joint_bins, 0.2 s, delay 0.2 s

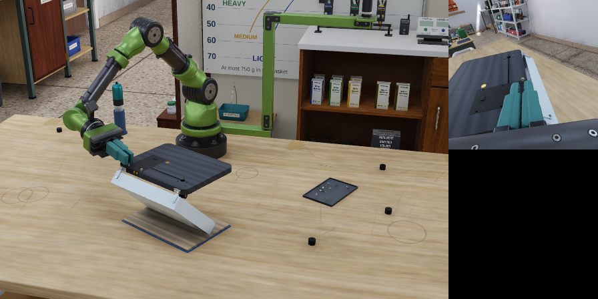R joints 24 39 -8 96 51 103 14, 498 -42 191, 47 85 -24, 87 -49 -1, 6. Camera 1824 575 840, -88 -24 -40, -26 97 -1

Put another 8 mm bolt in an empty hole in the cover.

128 129 128 127 128 128 127 0
